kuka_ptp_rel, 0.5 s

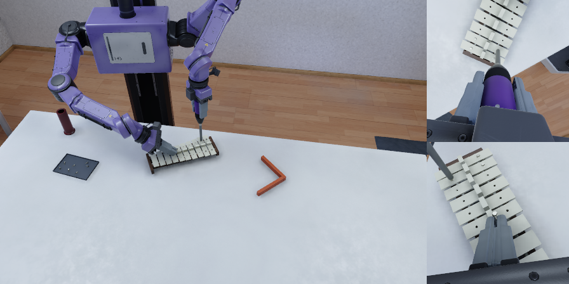R joints 76 4 94 63 93 55 -59, 549 192 48, 1 75 -66, 100 0 0, 2. L joints 160 38 17 105 -20 -82 -8, 480 300 191, 1 -1 -100, -82 -57 0, 37. Torso joints 630. Base. Camera 1466 341 1040, -70 1 -72, 2 100 -1

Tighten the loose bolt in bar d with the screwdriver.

R: PTP_REL {A1 -0.01, A2 -0.06, A3 0.02, A4 -0.14, A5 0.04, A6 0.05, A7 -0.10}
R: GRIP(0.0)
L: PTP_REL {A1 -0.38, A2 -0.46, A3 0.27, A4 0.09, A5 0.06, A6 0.49, A7 0.16}
L: GRIP(27.1)
